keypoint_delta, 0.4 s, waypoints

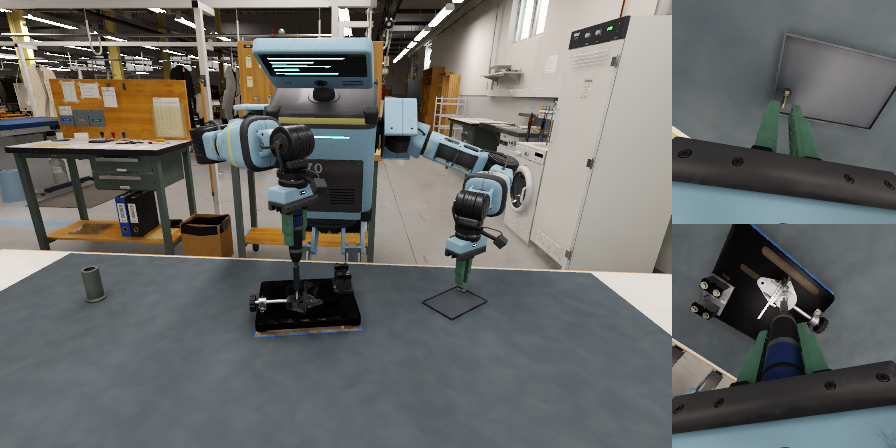R -88 303 763, 0 100 0, -56 0 -83, 31. L 347 469 891, 0 100 0, -83 0 -56, 13. Base. Camera 1271, 0 33 94, 100 -1 0

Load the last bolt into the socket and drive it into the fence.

R500504501483500474518500525 L500500500 B500500500
